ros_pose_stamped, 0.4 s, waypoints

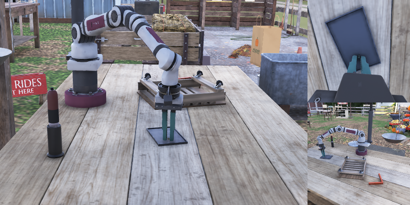R 329 -422 17, 1 8 -100, 98 -18 0, 10. Camera 271 -1607 475, 1 96 -28, 100 0 2
pose: {position: {x: 0.3292, y: -0.4219, z: 0.0168}, orientation: {x: -0.768, y: -0.639, z: -0.030, w: 0.026}}
gripper: {position: 0.0101}

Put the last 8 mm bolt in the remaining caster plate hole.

pose: {position: {x: 0.3296, y: -0.4230, z: 0.0156}, orientation: {x: -0.768, y: -0.639, z: -0.030, w: 0.026}}
